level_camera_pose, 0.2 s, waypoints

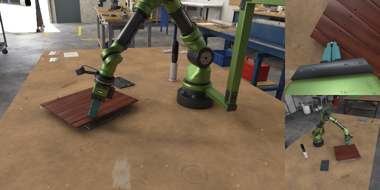R -171 404 765, -34 94 -1, -4 0 100, 6. Camera 459, 1 40 92, 100 -2 0
R457601441466594499496500600006

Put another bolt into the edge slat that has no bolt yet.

R457601441467594499496500600000
